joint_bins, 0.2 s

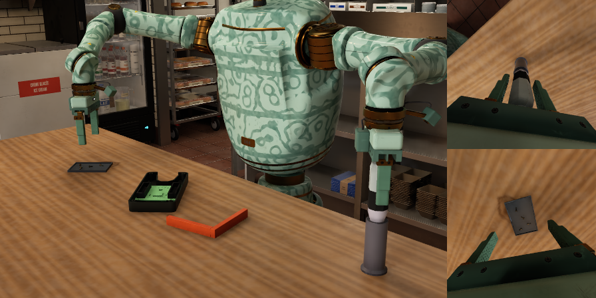R joints 122 49 -126 101 -103 80 -112, 519 -289 860, 0 1 -100, 71 70 0, 105. L joints 88 88 -74 79 125 -112 -19, 417 627 914, 0 1 -100, 73 69 0, 50. Torso joints 238. Base. Camera 1209 1150 1266, -61 -74 -28, -76 64 -2

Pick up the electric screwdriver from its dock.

128 128 128 128 128 128 128 243 128 127 128 127 128 128 128 23 128 128 128 128
